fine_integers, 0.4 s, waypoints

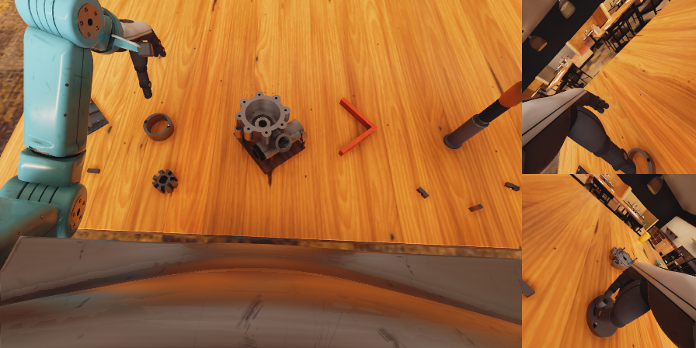R 371 -745 46, 0 0 -100, 92 -39 0, 14, tips 15 27 124, 15 67 126, 6 44 74. L 529 252 192, 0 0 -100, -100 0 0, 96, tips 15 12 123, 21 -106 124, 4 -106 125. Base. Head 3 66. Camera 122 3 593, 40 2 -92, 4 -100 0
37080,-74545,4618,26209,17321,-3,1389,1494,2656,12440,1525,6710,12560,641,4381,7413,52860,25181,19152,-22155,22250,84,9600,1516,1198,12310,2121,-10567,12424,411,-10620,12529,0,0,0,439,11588

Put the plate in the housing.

37081,-74547,3818,26204,17312,-8,1384,1497,2630,12485,1487,6688,12582,637,4376,7440,52869,25189,19143,-22155,22250,84,9600,1515,1198,12310,2122,-10567,12424,411,-10620,12529,0,0,0,439,11588
